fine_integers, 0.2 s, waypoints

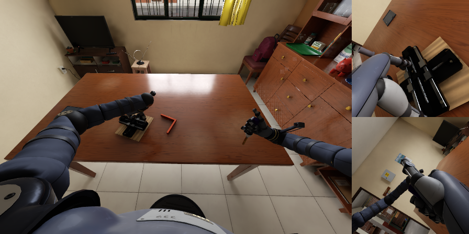R 471 -251 272, -56 78 28, 83 55 12, 0, tips 70 93 79, 22 34 73, 6 30 61, -11 25 54, -27 35 66. L 567 341 97, -10 4 -99, -19 -98 -2, 96, tips 15 12 123, 24 -106 124, 7 -106 125, -10 -40 66, -22 -39 60. Base. Head 9 50. Camera 127 12 697, 63 10 -77, 16 -99 0
47136,-25125,27160,-5392,-12303,-9199,0,6979,9305,7866,2151,3412,7277,575,2973,6089,-1113,2524,5355,-2723,3518,6616,56684,34132,9744,-30965,3016,1628,9600,1508,1243,12258,2355,-10555,12437,677,-10611,12547,-954,-3991,6566,-2164,-3947,5963,0,0,0,1629,8733

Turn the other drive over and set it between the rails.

47126,-25069,27221,-5411,-12344,-9188,0,6388,9562,7931,2115,3290,6702,543,3125,5898,-1098,2891,5025,-2709,3535,6303,56617,34224,9792,-30964,3014,1623,9600,1508,1251,12254,2383,-10628,12383,683,-10589,12550,-958,-4002,6550,-2157,-3944,5966,0,0,-1,1612,8733
